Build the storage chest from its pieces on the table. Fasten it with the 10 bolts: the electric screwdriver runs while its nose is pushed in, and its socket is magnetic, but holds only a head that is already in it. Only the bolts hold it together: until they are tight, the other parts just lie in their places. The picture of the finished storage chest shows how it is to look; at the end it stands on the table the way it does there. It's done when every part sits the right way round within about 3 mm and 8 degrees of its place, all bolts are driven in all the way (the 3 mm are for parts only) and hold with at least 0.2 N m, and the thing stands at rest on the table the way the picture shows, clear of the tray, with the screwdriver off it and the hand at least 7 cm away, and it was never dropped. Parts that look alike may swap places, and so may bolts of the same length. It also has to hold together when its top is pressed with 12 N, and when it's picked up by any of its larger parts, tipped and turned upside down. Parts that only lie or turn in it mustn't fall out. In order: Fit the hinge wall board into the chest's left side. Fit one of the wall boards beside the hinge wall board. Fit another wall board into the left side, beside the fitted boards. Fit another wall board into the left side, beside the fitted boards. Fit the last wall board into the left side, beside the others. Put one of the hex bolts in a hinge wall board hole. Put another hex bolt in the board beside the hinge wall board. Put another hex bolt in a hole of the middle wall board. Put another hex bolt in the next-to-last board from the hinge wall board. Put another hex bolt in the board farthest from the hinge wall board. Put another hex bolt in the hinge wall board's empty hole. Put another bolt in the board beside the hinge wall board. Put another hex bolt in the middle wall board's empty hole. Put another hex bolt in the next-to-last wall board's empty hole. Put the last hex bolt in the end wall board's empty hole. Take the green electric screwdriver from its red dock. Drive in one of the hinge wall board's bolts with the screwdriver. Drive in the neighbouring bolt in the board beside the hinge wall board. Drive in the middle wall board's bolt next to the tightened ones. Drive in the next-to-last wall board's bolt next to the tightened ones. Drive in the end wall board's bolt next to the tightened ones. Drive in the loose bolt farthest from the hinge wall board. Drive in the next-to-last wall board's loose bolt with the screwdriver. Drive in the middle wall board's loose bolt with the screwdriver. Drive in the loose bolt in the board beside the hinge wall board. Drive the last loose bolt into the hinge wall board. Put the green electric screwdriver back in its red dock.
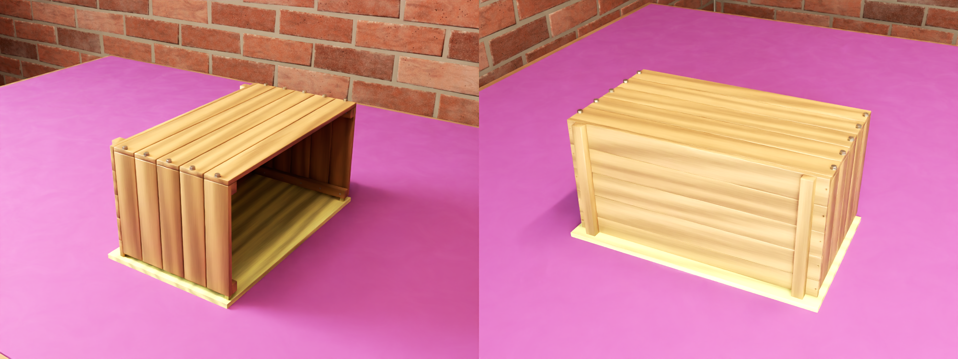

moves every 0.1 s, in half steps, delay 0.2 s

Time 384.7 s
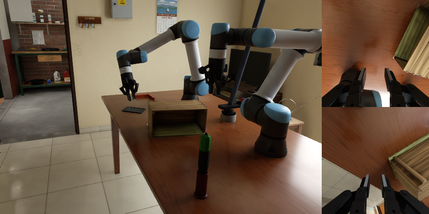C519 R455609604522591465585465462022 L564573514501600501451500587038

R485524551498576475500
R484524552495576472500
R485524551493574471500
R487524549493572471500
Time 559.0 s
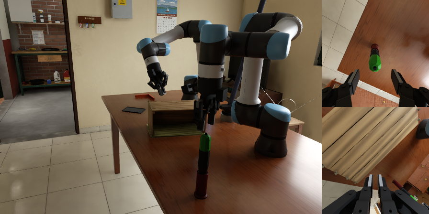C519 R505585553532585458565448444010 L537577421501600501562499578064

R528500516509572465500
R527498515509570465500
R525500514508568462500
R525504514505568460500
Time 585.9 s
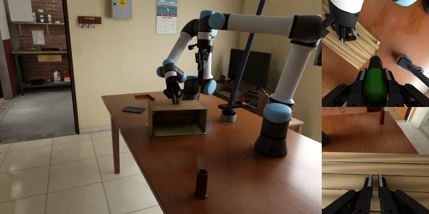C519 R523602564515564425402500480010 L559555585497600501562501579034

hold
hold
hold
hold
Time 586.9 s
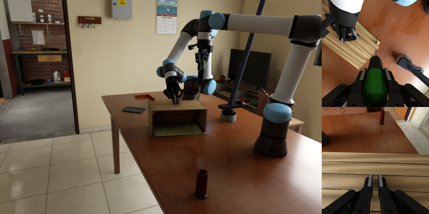C519 R523602564515564425402500480010 L559555585497600501562501579034

hold
hold
hold
hold
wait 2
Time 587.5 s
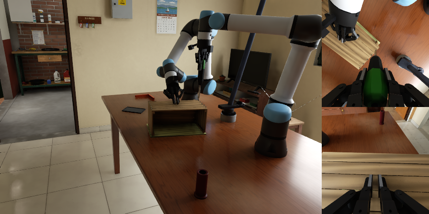C519 R523602564515564425402500480010 L559555585497600501562501579034

hold
hold
hold
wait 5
L499502502
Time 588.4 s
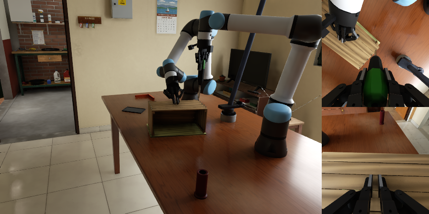C519 R523602564515564425402500480010 L559555585497600501562501579034

L499508504
L498512506
L496512505
L497510503
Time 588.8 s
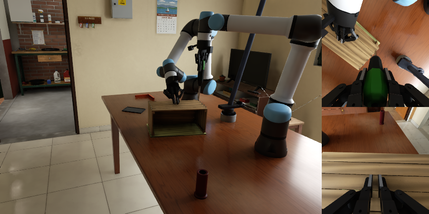C519 R523602564515564425402500480010 L559557586497600501562501579034

L500508500
L500510500
hold
hold
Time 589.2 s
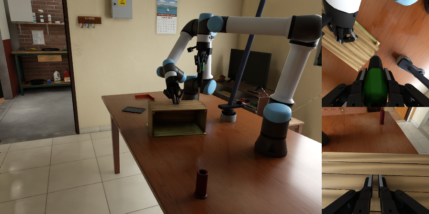C519 R523602564515564425402500480010 L559559586497600501562501579034

hold
hold
R500508500 L498508499
hold
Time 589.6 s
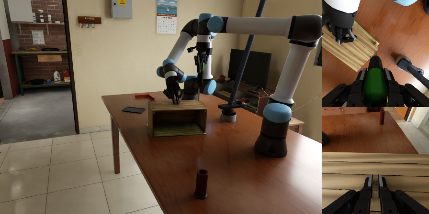C519 R523602564515564425402500480010 L559559587498600502562500579034

R500506500
hold
hold
L500508500
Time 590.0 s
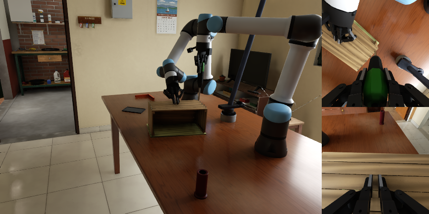C519 R523602564515564425402500480010 L559559586498600501562501579033

hold
L500506500
hold
L500508500
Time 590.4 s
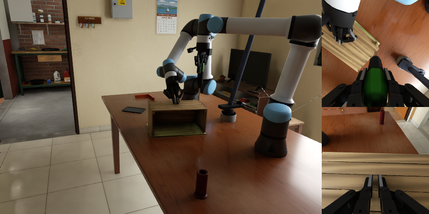C519 R523602564515564425402500480010 L559560587498600501562501579033

hold
hold
hold
L500508500
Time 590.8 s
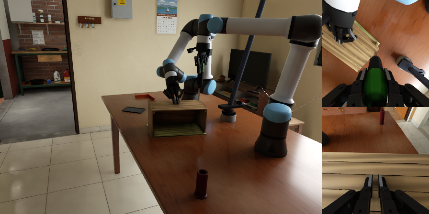C519 R523602564515564425402500480010 L559560587498600501562501579033

hold
R500508500
hold
R500506500 L500508500
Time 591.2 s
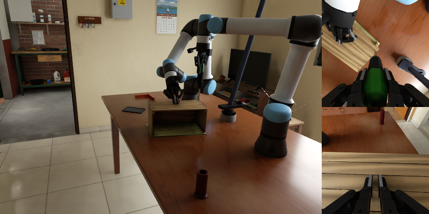C519 R523602564515564425402500480010 L559560587498600501562501579033

hold
hold
hold
L500508500
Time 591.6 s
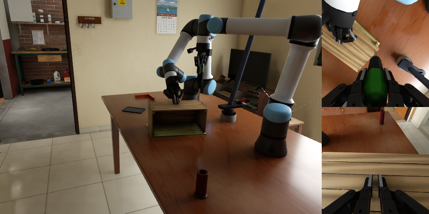C519 R523602564515564425402500480010 L559560587498600501562501579033

hold
hold
hold
R500508500
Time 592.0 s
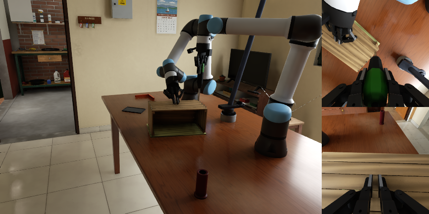C519 R523602564515564425402500480010 L559560587498600501562501579033

hold
R500506500
hold
hold
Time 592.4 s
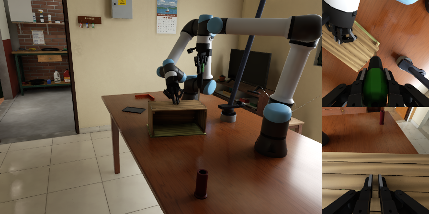C519 R523602564515564425402500480010 L558560587498600501562501579033

hold
hold
L500508500
hold
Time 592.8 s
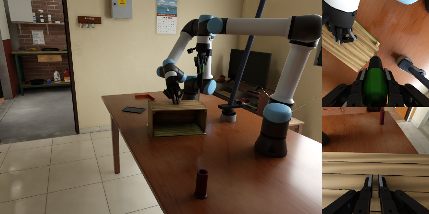C519 R523602564515564425402500480010 L559560587497600501562501579033

hold
hold
L501508498
hold
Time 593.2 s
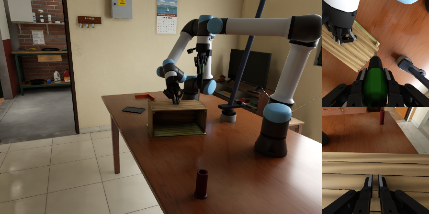C519 R523602564515564425402500480010 L559561587497600501562501579033

hold
hold
R500508500
hold
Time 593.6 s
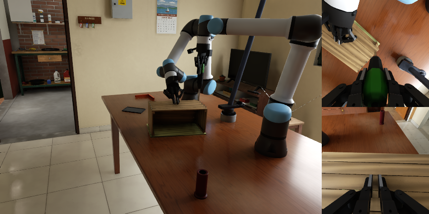C519 R523602564515564425402500480010 L559561587497600501562501579033

R500506500 L500508500
hold
hold
hold
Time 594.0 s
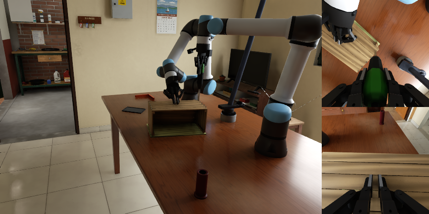C519 R523602564515564425402500480010 L559561587497600501562501579033

hold
L500508500
hold
hold
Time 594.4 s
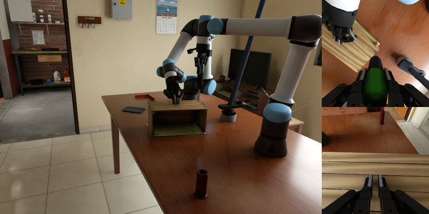C519 R523602564515564425402500480010 L559561587497600501562501579033

hold
hold
hold
hold
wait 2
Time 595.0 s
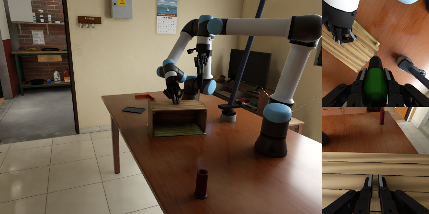C519 R523602564515564425402500480010 L559561587497600501562501579033

hold
hold
hold
hold
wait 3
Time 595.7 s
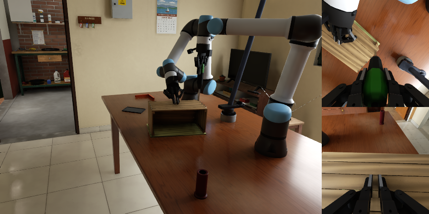C519 R523602564515564425402500480010 L559561587497600501562501579033

hold
hold
hold
hold
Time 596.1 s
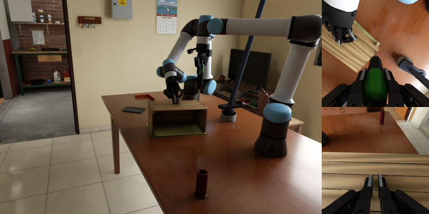C519 R523602564515564425402500480010 L559561587497600501562501579033

hold
hold
hold
hold
